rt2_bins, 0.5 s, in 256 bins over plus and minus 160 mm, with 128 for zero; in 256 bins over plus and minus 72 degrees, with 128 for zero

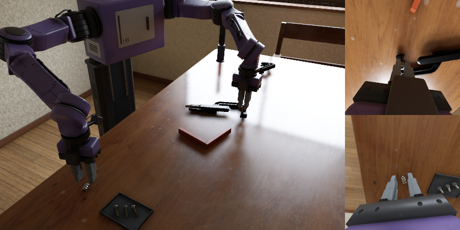R 528 -518 37, 0 0 -100, 82 57 0, 30. L 628 95 53, 0 0 -100, -97 -24 0, 13. Camera 1121 -758 600, -61 59 -53, 70 71 -1

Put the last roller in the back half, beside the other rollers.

0 128 128 128 128 128 128 175 128 127 123 128 128 128 255
